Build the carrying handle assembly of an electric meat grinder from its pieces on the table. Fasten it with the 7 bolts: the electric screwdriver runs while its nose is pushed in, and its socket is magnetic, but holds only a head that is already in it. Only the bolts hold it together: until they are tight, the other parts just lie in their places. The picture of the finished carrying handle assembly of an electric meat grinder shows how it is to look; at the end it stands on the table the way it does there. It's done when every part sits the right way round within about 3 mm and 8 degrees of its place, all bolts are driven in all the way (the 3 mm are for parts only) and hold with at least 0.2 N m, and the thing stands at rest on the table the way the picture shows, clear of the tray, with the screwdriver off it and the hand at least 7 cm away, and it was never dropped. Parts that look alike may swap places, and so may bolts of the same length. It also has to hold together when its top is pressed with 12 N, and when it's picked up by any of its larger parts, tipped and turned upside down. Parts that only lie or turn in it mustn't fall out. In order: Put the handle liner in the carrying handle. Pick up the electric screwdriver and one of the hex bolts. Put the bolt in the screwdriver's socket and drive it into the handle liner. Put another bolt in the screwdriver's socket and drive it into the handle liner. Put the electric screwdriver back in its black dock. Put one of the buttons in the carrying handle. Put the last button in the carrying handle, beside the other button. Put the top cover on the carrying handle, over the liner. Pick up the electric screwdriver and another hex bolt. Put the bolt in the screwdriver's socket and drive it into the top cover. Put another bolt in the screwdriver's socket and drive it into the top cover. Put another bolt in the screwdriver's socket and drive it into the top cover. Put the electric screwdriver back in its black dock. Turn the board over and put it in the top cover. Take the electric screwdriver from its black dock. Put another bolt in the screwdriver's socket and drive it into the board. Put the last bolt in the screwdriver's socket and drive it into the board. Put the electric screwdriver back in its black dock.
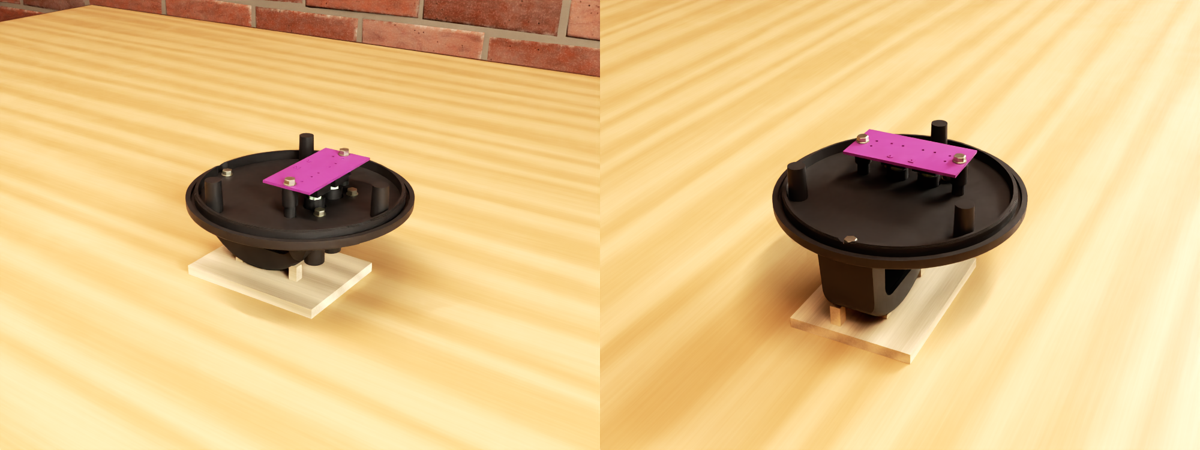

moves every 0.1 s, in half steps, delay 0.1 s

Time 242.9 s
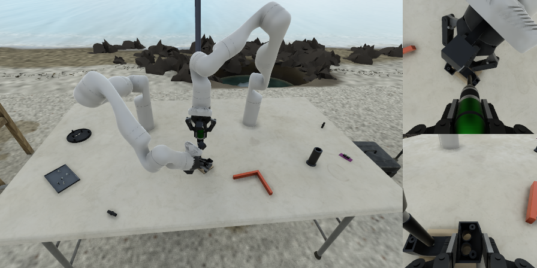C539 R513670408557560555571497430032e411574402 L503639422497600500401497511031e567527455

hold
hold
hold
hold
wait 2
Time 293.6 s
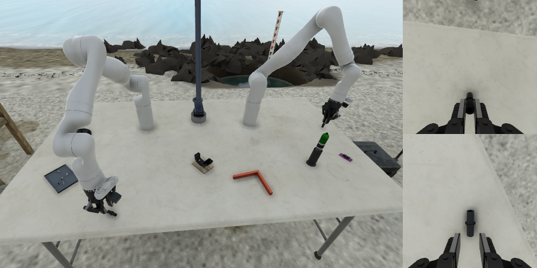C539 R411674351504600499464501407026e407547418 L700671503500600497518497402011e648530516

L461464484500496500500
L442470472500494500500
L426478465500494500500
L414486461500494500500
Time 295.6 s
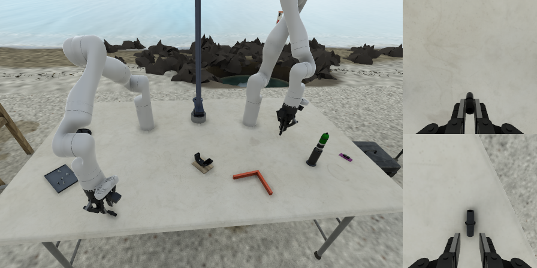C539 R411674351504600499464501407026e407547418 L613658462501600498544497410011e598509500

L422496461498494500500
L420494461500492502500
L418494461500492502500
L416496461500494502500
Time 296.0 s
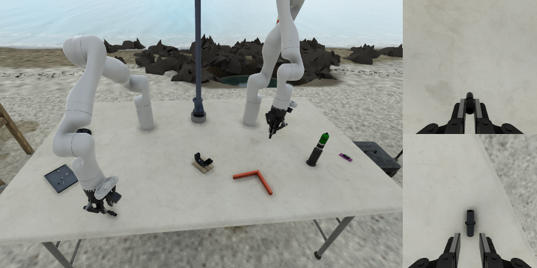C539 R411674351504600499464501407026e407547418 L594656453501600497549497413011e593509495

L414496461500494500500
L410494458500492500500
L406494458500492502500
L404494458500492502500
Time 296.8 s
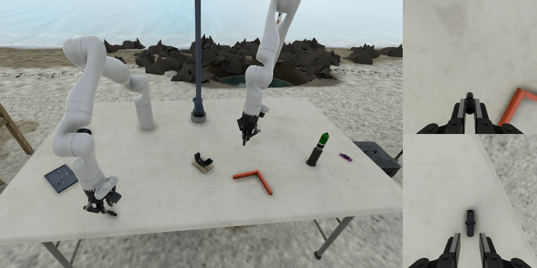C539 R411674351504600499464501407026e407547418 L553654435501600497559497419011e580514477

L403496454500492502500
L403494454498492502500
L405496456498492500500
L408498458500492500500
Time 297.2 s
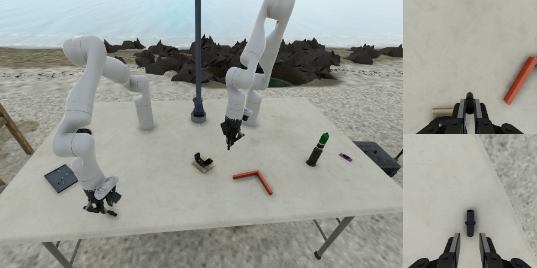C539 R411674351504600499464501407026e407547418 L535653426501600497564497423011e572518469

L416504461500492500500
L432512468
L449520477498496502500
L471524486
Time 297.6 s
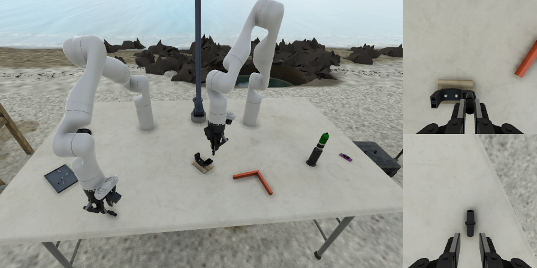C539 R411674351504600499464501407026e407547418 L516654417502600498568497426011e560526459

L487524491
L494520498500500500500
L498514500
hold
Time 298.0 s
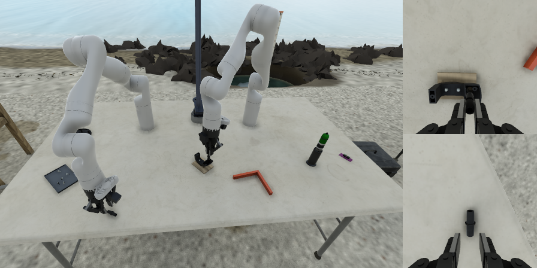C539 R411674351504600499464501407026e407547418 L513659415501600497569497427011e558528457

hold
hold
hold
hold
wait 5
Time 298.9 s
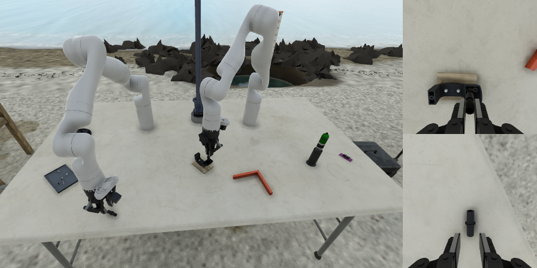C539 R411674351504600499464501407026e407547418 L513660415501600497569497427011e557528457

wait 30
L500504500
L500508498500498500500
L500512500
L500514500
L500514500
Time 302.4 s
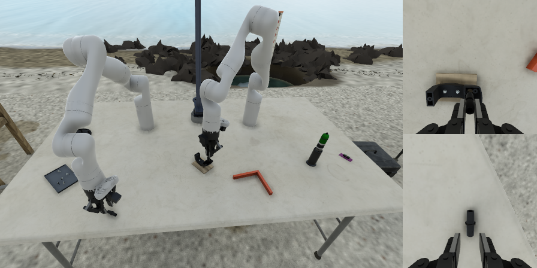C539 R411674351504600499464501407026e407547418 L513661415501600497569497428011e557529456

L500512498
L500508500
L500506500
L500504500
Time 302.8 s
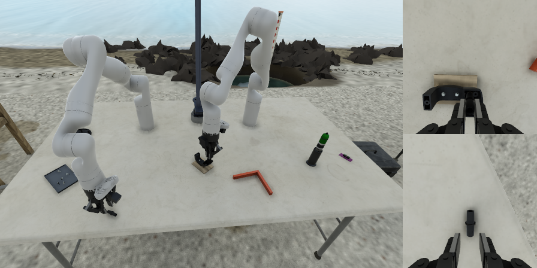C539 R411674351504600499464501407026e407547418 L513664415501600497569497428011e556530455

hold
L500502500
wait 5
L500502500
L500504500
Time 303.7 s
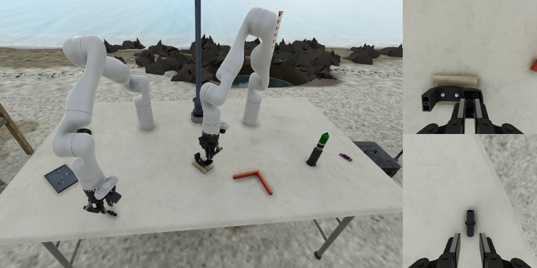C539 R411674351504600499464501407026e407547418 L513664415501600497569497428011e556530455

L500508500
L500510500
L500512500500502500500
L500512500500504500500
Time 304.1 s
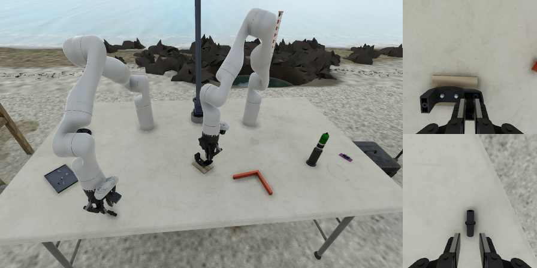C539 R411674351504600499464501407026e407547418 L513666415501600497569497428011e555531454

L500510500500504500500
L500508500500504500500
L500506500
L500504500500502500500
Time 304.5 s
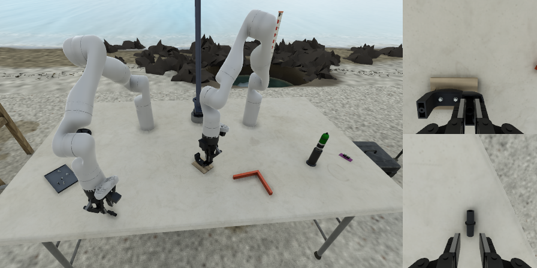C539 R411674351504600499464501407026e407547418 L513668415501600497567497426011e555532453

L500502500
hold
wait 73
R500502500 L500502500500500500514
R500508500 L500502500500500500509
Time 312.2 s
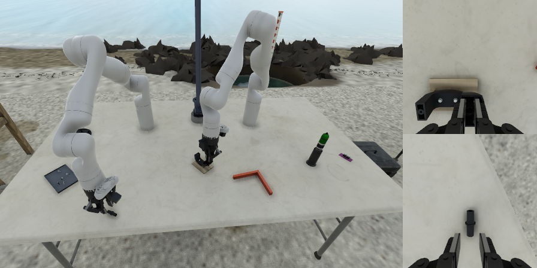C539 R411674350504600499464501407026e407547418 L513669415501600497566497425011e555532453

R500514500 L500500500
R500522500 L500498500
R498522498500502500500 L500490500
R500520500 L500482500
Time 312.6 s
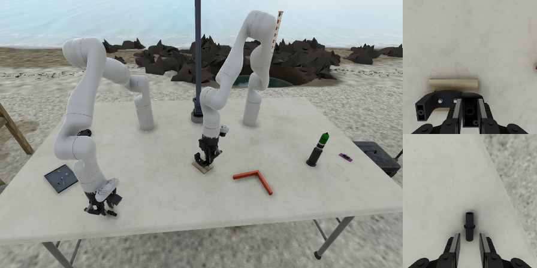C539 R411678350504600499464501407026e407550416 L513668415501600497566497425020e555532453

R500510500500500500474 L500472500
L500464500
R500502500 L500458500
L500462498
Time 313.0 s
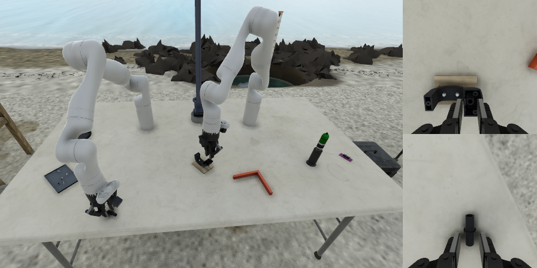C539 R411679350504600500464501407018e407550415 L513662415501600497566497425020e557529455

L498466498
R500500500 L500476500
L498484500
L500494500
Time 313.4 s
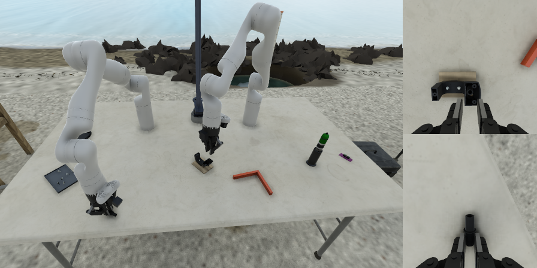C539 R411679350504600500464501407011e407550415 L513655415501600497566497425020e559527459

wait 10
R500498500
R500494500 L500500500500500500506
R502484500 L496496500500496502500
R502472502500500498500 L490492497504492504500
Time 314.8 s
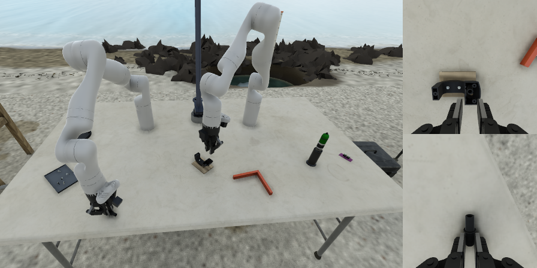C539 R411678350504600500464501407011e407550416 L513655415501600497567497426027e559527459

R507462510502498494500 L480486495507484510500
R513458523507498490500 L470482494513474517500
R528454540509496485500 L458472493521462521500
R539456557513494477500 L446464491526452526500
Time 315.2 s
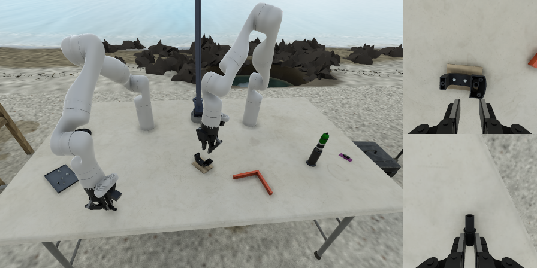C539 R413671353508600501465504407011e405546419 L509652414494600502575506434026e561527457

R546460571518494471500 L441462486532448528500
R551466579520492465500e457490519 L439460486536448528500
R557468586520492463500 L439458486540450527500
R555468588520492461500 L437458488543450525500
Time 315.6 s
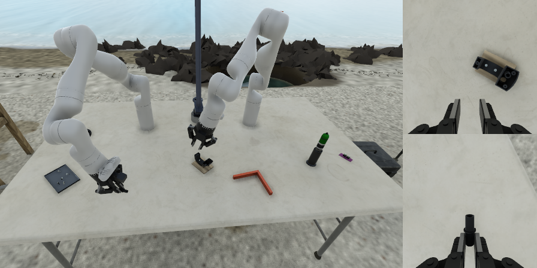C539 R424662369530594515473523406011e396541426 L494643412468593519590536475026e567532448

R557468588520492461500 L437460488547452521500
R557468588520492461500 L437460488549456521500
R557470588520492461500 L440468492545462519500
R555470588518494461500 L444478497539468514500
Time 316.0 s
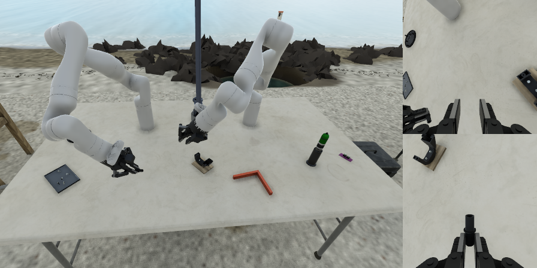C539 R437656388552580530488541410011e386541429 L481634409446578533584550520026e569540439

R555470586518494461500 L448494505531478510500
R553470583516494461500 L453510509520486507500
R544474573514494467500 L461518514510494505500
R534478560512496473500 L469520516504498502500
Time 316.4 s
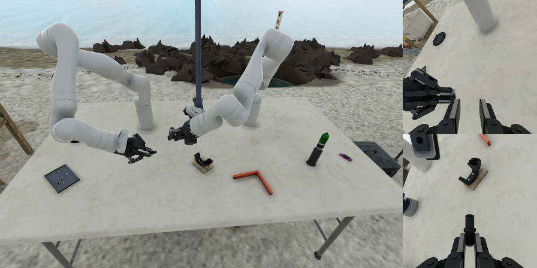C539 R448650406570559541505553415011e376545431 L470633410437567539577549542026e566546435

R525484542509498481500 L481518509
R516490527507498486500 L490514505
R507494512 L496506504
R502498504 L498502504
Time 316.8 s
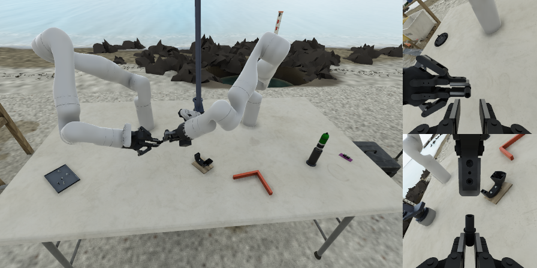C539 R453647414575548545513556418011e373548431 L466636412436566539576549543026e565547434

hold
R500502500
L500500498
hold
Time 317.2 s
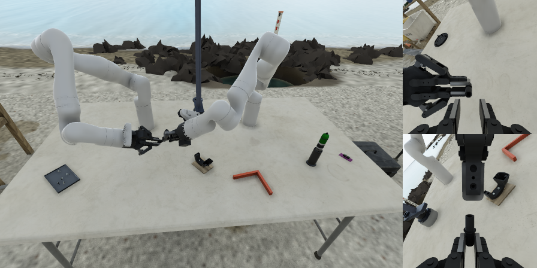C539 R453647415576547545514556419011e373548431 L466636413436566539576549542026e565547434

hold
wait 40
L496504502
L490508503500502500500
L486514507
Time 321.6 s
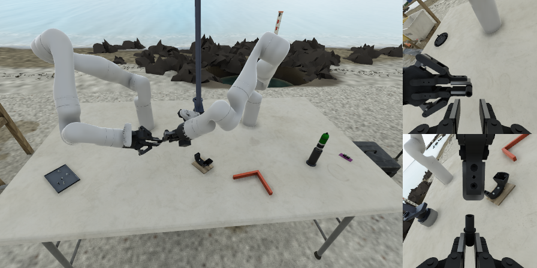C539 R453647415576547545514556419011e373548430 L465637412436566539576549542026e564548434

L484514507498502502500
L484514507
L485514509
L490512507
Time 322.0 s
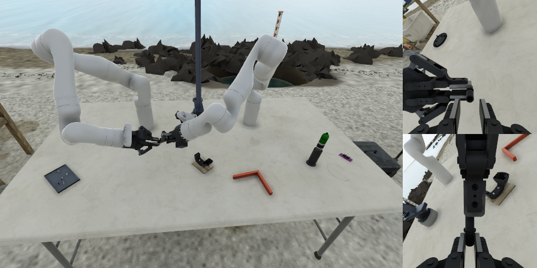C539 R453647415576547545514556419011e373548430 L462640414436566539577550541026e562549433

L494506504
L496502502
hold
L500500500500500500474
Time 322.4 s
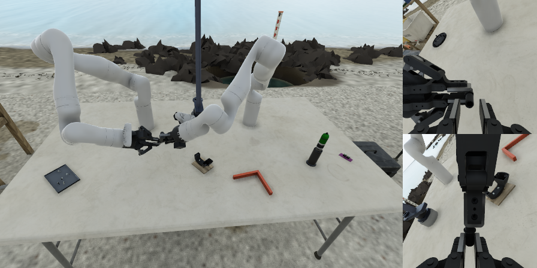C539 R453647415576547545514556419011e373548430 L461641415436566539577550541026e561550433

hold
hold
hold
hold
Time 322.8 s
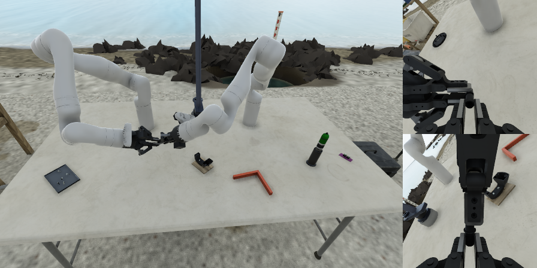C539 R453647415576547545514556419011e373548430 L461641415436566539577550541011e561550433

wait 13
R500500500500500500514
R500500500500500500509
hold
hold
hold
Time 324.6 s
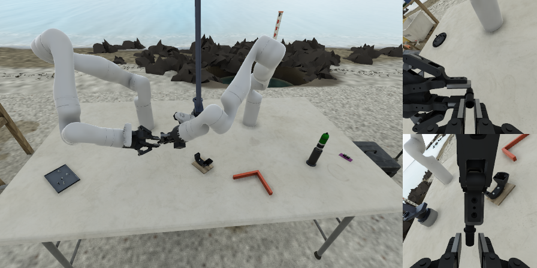C539 R453647415575547545514556419020e373548430 L461641415436566539577550541011e561550433

hold
hold
R496496498
R490494493
R481490489
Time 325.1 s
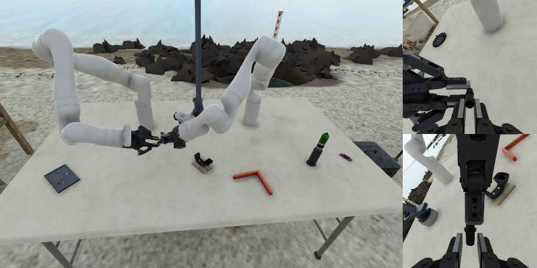C539 R452646414576547545514556418020e372548431 L461641415436566539577550541011e561550433

R471486488500500500540
R454484493500502504540 L502498498
R438488502498502508540 L508496497498502498500
R425498517495502514540 L518496495490506497500
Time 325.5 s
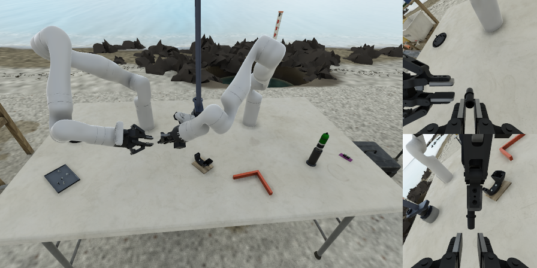C539 R443643413575550544511556418039e370545435 L461641414437567539577549540011e561549433

R418506529495502518539 L528498496484512495500
R411512539495502520500 L542504495474518492500
R407518546493504522500 L555506491465528490500
R407518550493504524500 L564512494457536485500
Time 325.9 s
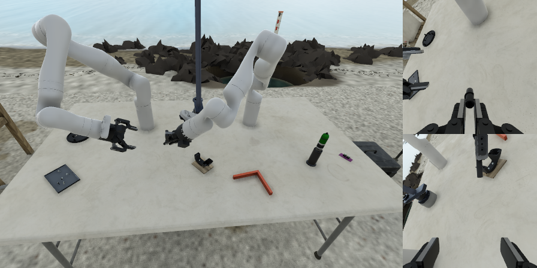C539 R423646420568562539501553415078e368537447 L470642413445576534584551520011e563544437

R405518550493504524500 L570516496455542481500
R405520548493504524500 L572518496453546477500
R405522548492504526500 L575518493455548475500
R405520548490504525500 L572518494459552475500
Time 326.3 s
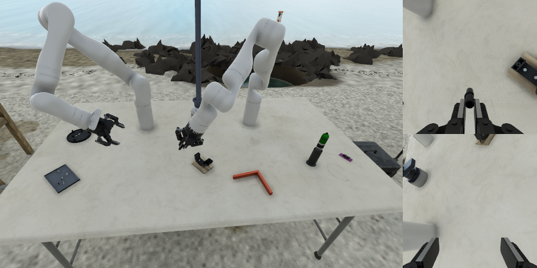C539 R402650431557575533489547412078e369529460 L486646412467592520589538475011e561535446

R405518548491504523500 L574518495464552474500
R405518550491504523500 L570520496468552472500
R407518548491504523500 L566522496472548470500
R405518550491506523500 L554528497478540475500
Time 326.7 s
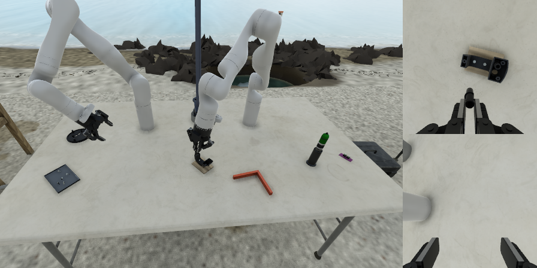C539 R381654441545586525479537410078e370524471 L502650411491599505576510436011e558530454

R405518550491506523500 L540532498483530481500
R405518550491506523500 L526534500491520487500
R407518548491506523500 L512532501494510494500
R405518548491506523500 L506524500498504496500
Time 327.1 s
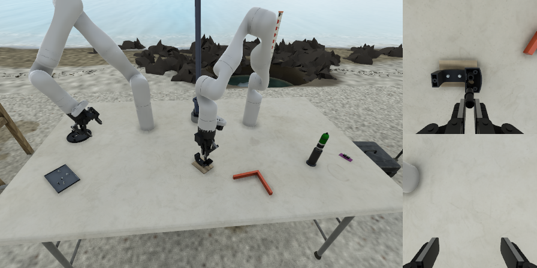C539 R363657451533593518470528409078e371521479 L508656410500600498566498425011e555530455

R403520548489506523500 L500516500
R403518550489506523500 L500506500
R403516550489506523500
R407518544489506521500 L500500500
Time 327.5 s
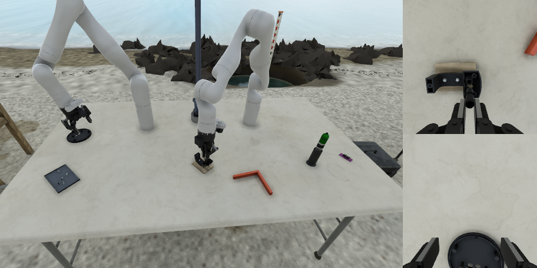C539 R339661463516598507462513408078e370520489 L509659411502600497565497424011e554531454

R415524541491506519500
R432532534491506515500
R448538525493504514500
R469538514496502508500
